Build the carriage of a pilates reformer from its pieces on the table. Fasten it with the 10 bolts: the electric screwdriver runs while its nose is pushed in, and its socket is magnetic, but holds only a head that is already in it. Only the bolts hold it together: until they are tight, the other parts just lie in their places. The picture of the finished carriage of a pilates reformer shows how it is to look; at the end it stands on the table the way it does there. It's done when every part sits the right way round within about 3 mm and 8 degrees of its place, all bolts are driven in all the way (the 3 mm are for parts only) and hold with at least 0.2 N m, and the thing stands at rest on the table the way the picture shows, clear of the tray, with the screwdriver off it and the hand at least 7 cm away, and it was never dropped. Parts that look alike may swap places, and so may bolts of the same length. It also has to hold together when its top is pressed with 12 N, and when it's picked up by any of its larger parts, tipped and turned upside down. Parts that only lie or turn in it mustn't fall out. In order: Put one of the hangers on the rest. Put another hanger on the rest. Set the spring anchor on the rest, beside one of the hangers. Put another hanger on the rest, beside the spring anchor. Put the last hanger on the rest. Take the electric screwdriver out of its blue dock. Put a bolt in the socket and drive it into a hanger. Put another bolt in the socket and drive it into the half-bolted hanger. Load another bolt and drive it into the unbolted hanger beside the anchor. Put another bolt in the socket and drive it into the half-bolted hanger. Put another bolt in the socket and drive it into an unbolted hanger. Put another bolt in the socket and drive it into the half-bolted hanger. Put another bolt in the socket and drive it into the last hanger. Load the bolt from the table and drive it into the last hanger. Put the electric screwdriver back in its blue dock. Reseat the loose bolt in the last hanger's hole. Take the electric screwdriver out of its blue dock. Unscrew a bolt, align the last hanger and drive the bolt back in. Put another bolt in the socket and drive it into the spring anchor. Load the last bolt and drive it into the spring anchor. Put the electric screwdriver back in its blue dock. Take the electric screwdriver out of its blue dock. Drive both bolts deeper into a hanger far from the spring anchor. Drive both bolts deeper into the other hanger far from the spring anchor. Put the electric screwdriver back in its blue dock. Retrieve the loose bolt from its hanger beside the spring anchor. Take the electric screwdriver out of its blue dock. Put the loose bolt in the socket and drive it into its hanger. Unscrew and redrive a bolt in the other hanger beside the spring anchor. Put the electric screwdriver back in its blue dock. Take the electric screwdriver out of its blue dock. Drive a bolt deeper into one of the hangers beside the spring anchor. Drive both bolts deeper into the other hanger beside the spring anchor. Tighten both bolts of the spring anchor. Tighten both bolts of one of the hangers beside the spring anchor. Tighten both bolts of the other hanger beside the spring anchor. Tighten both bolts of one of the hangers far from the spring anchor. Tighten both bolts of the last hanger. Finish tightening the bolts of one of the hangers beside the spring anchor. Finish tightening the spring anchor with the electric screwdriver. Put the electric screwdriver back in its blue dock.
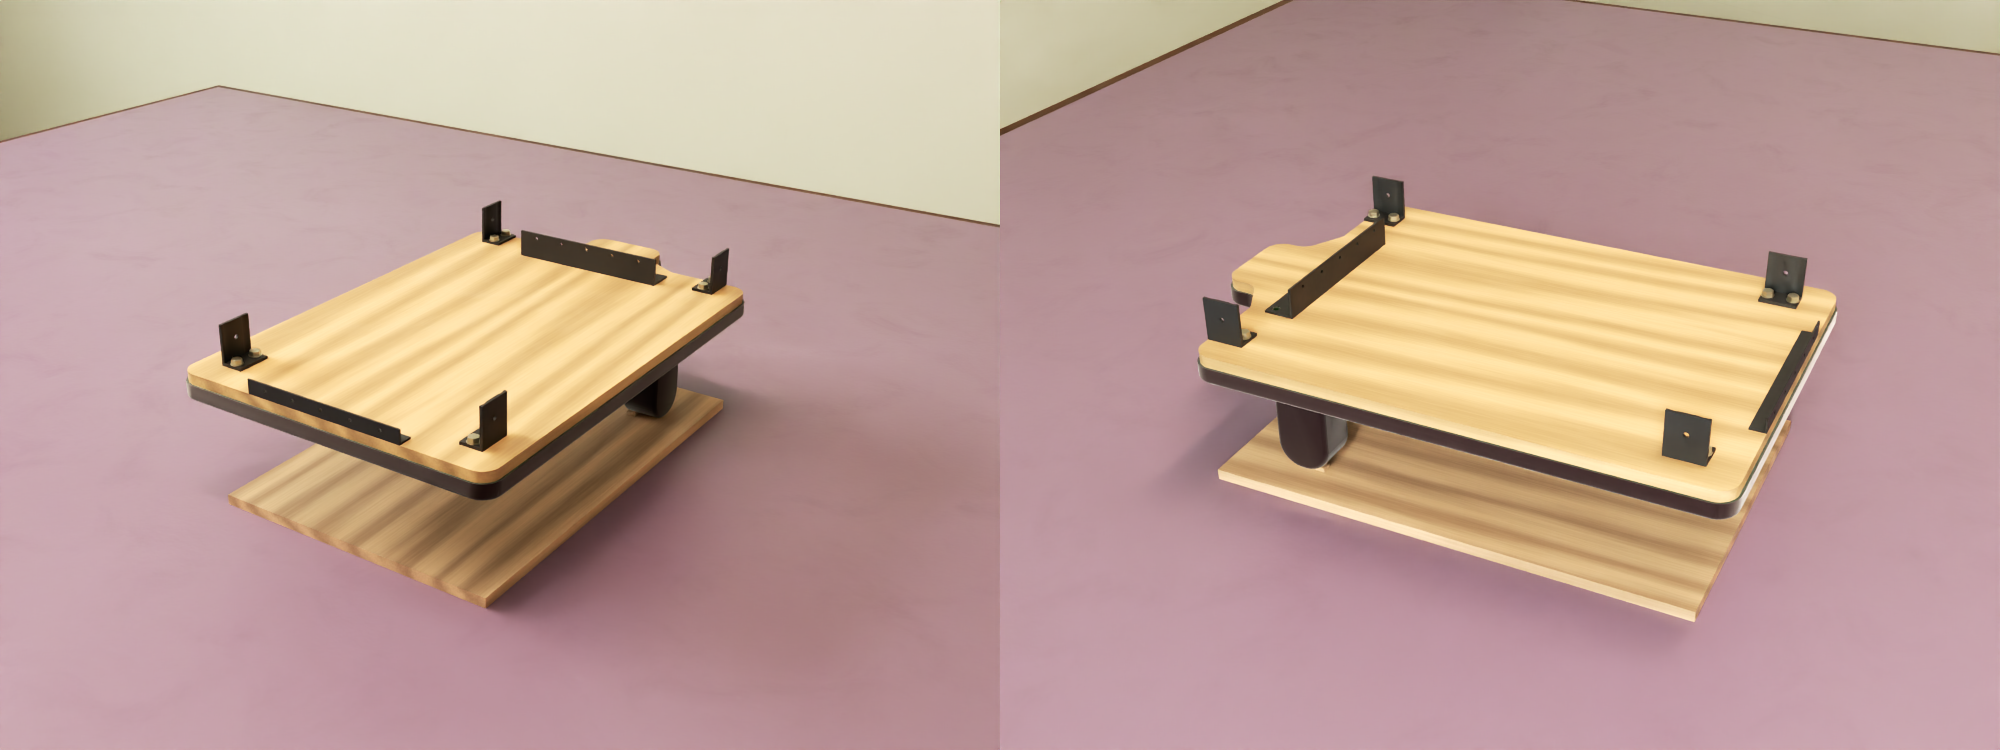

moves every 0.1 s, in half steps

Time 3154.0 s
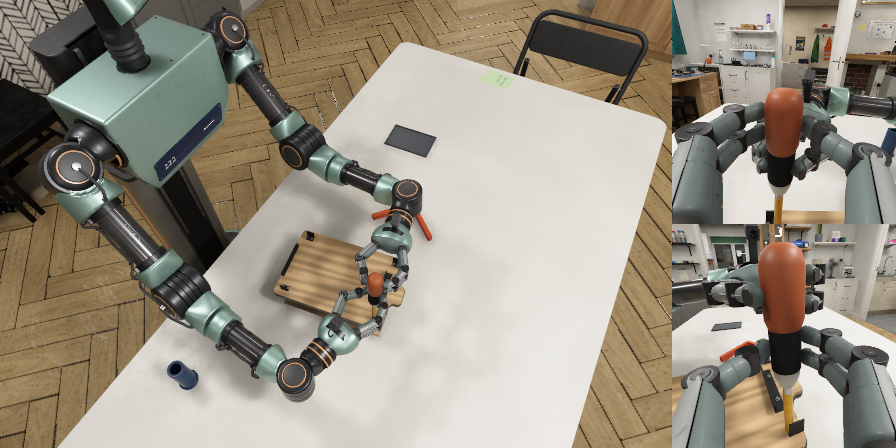C556 R510722352567501575575497433023t500481645i512521646m488521646e406715354 L512709354464498407407501536028t500522644i512477646m488477646e468713455

hold
hold
hold
hold
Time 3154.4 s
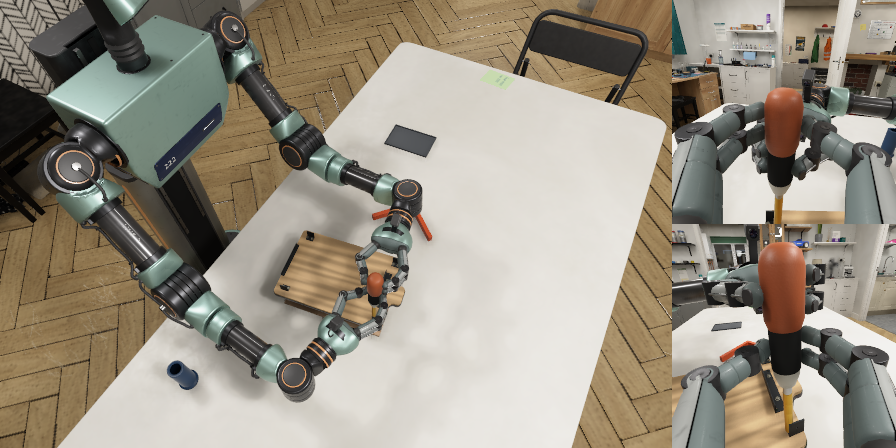C556 R510722352567501575575497433023t500481645i512521646m488521646e406715354 L512709354464498407407501536028t500522644i512477646m488477646e468713455

hold
hold
hold
hold
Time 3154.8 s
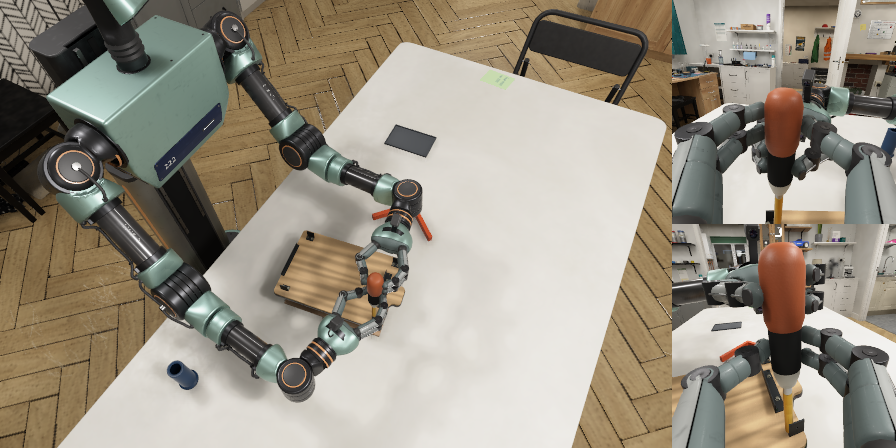C556 R510722352567501575575497433023t500481645i512521646m488521646e406715354 L512709354464498407407501536028t500522644i512477646m488477646e468713455

hold
hold
hold
hold
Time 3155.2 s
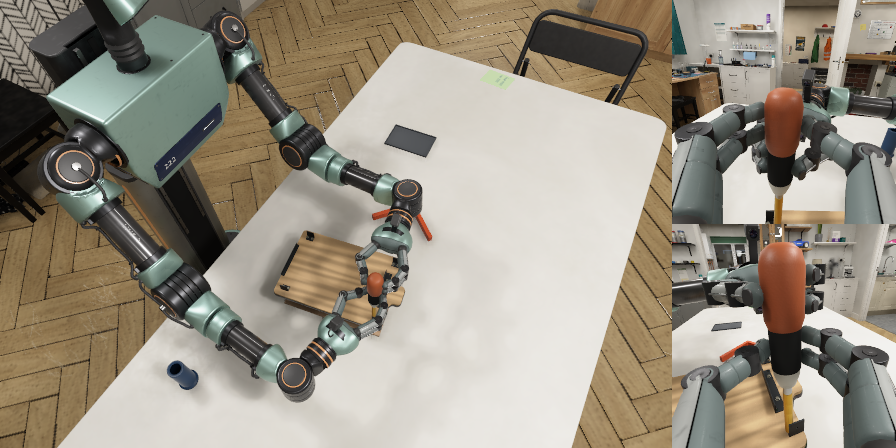C556 R510722352567501575575497433023t500481645i512521646m488521646e406715354 L512709354464498407407501536028t500522644i512477646m488477646e468713455

hold
hold
hold
hold
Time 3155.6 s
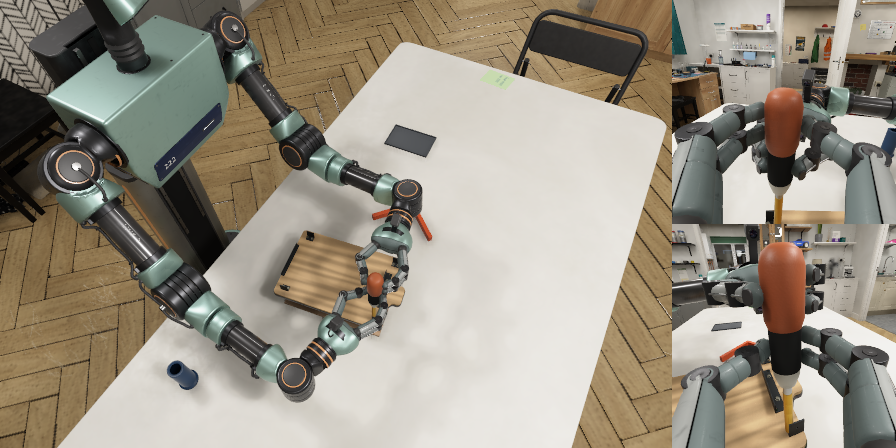C556 R510722352567501575575497433023t500481645i512521646m488521646e406715354 L512709354464498407407501536028t500522644i512477646m488477646e468713455

hold
hold
hold
R496496501 L498500504
